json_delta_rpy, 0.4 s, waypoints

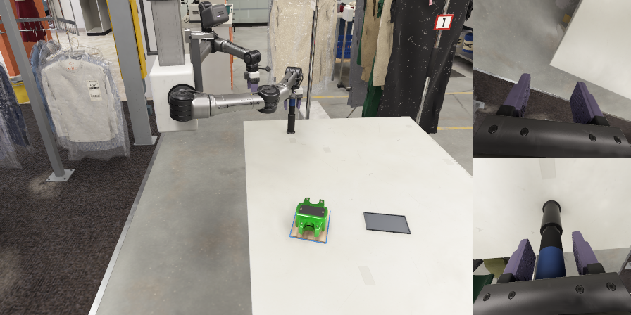R 582 136 156, 0 1 -100, -100 2 0, 56. L 401 340 196, 1 1 -100, 17 -99 0, 60. Base. Camera 145 -1595 878, 7 86 -50, 100 -9 -3

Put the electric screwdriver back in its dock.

{"right": {"position": {"x": 0.5, "y": 0.0, "z": 6.6}, "rotation": {"roll": 0.0, "pitch": 0.1, "yaw": 0.0}}, "left": {"position": {"x": 0.3, "y": 0.0, "z": 0.2}}, "base": {"forward": 0.2, "left": 0.0, "turn_left": 0.0}}
